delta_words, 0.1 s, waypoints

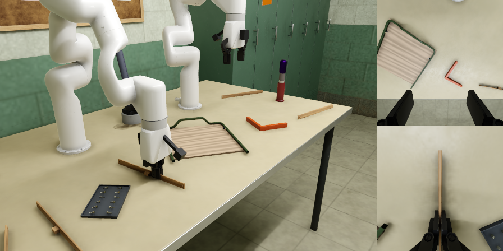R -108 482 842, 0 100 0, -58 0 -81, 3. L 183 217 1278, 0 100 0, 68 0 73, 89. Camera 512, -1 37 93, 100 2 0

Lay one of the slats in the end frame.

R right 2 up 44 away 5 tipaway 0 close 3 L down 1 near 3 ccw 2
